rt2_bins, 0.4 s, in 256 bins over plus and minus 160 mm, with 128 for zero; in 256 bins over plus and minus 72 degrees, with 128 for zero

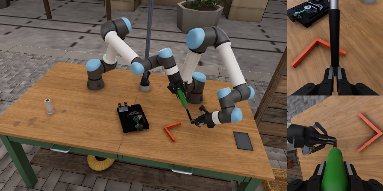R 416 292 276, 22 46 -86, -17 -85 -50, 33. L 465 400 116, -34 -70 -63, -90 43 1, 4. Camera 1505 226 1048, -79 -12 -60, -18 98 3

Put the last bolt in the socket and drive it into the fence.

0 128 128 128 128 128 128 185 128 128 127 128 128 128 208
